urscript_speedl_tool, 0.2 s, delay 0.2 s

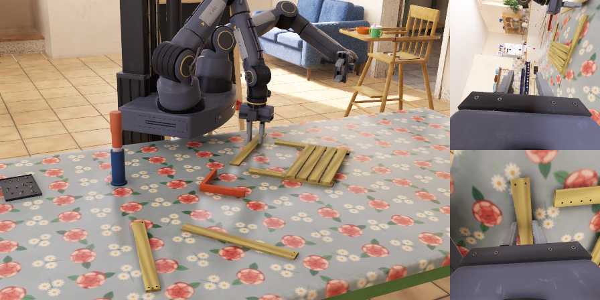R 119 663 1853, 0 100 -1, 93 0 -37, 30. L 422 465 2036, -33 0 -94, -1 100 1, 46. Base. Camera 1446, 1 36 93, 100 -2 0

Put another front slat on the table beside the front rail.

speedl(in_tool([0.003, -0.003, 0.014, 0.00, 0.00, 0.00]), a=5) # right
rq_move(206) # right
speedl(in_tool([0.000, 0.000, 0.000, 0.00, 0.00, 0.00]), a=5) # left
rq_move(149) # left
set_base([0.000, 0.000, 0.00])
